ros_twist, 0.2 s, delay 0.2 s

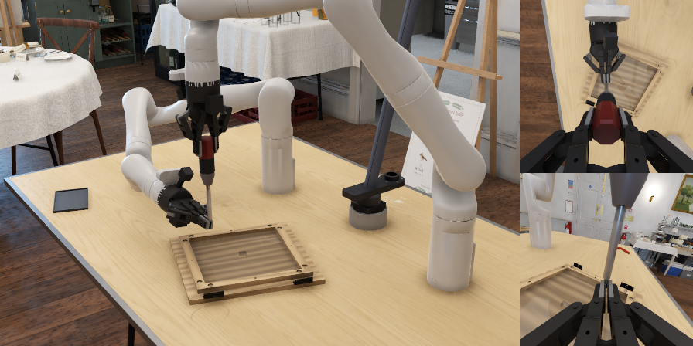R 461 -64 112, -7 99 -9, 98 9 18, 2. L 455 -47 308, 1 2 -100, -100 -4 -1, 32. Camera 1166 1222 821, -52 -77 -37, -83 56 -2

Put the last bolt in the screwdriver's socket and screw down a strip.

right_twist: {linear: {x: -0.009, y: 0.000, z: -0.001}, angular: {x: -0.01, y: 0.29, z: 0.00}}
right_gripper: {position: 0.001}
left_twist: {linear: {x: 0.000, y: 0.000, z: 0.000}, angular: {x: 0.00, y: 0.00, z: 0.00}}
left_gripper: {position: 0.022}
